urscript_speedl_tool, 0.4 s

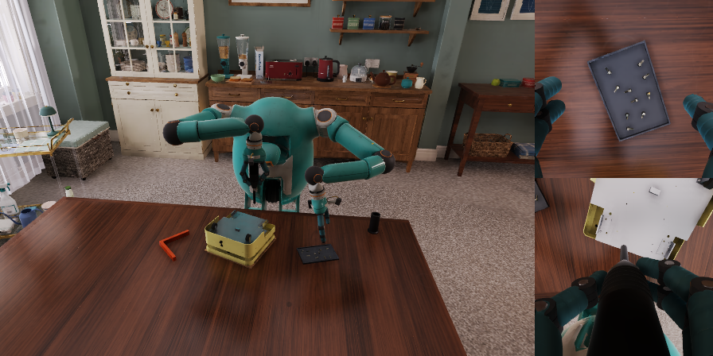R -46 649 1236, -1 100 0, -100 -1 8, 23, tips 0 -21 145, 12 19 146, -12 19 146. L 229 808 1137, 22 97 -7, -19 -3 -98, 110, tips 0 64 146, 12 -63 146, -12 -63 147. Base. Camera 922, 0 46 89, 100 -1 0

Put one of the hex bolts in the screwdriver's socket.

speedl(in_tool([-0.015, 0.042, -0.006, 0.00, 0.01, -0.15]), a=5) # right
rq_move(239) # right
set_thumb([0.000, 0.000, 0.000]) # right
set_index([0.000, 0.000, 0.000]) # right
set_middle([0.000, 0.000, 0.000]) # right
speedl(in_tool([-0.056, 0.021, 0.026, 0.00, 0.06, 0.25]), a=5) # left
rq_move(33) # left
set_thumb([0.000, 0.000, 0.000]) # left
set_index([0.000, 0.000, 0.000]) # left
set_middle([0.000, 0.000, 0.000]) # left
set_base([0.000, 0.000, 0.000])
